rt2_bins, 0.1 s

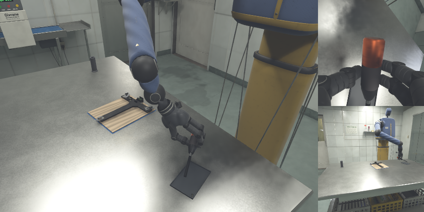R 585 76 89, -46 37 -81, -37 74 55, 27, tips 0 -26 176, 15 23 177, -15 23 178. Base. Camera 1064 523 669, -48 -69 -54, -82 57 0

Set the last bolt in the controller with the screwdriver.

0 127 124 125 122 116 131 235 128 128 128 128 128 128 128 128 128 128 128 128
